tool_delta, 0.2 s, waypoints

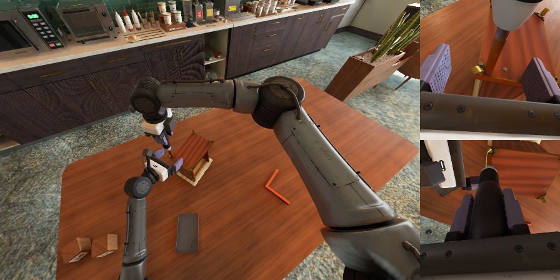R -164 405 310, -1 100 0, 28 0 96, 34. L -174 552 307, 48 26 84, 87 0 -49, 94. Base. Head -27 54. Camera 763, 0 81 59, 100 0 0

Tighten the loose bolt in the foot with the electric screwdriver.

R500500502500500500466 L499500500500500501500 B500500500 E500500
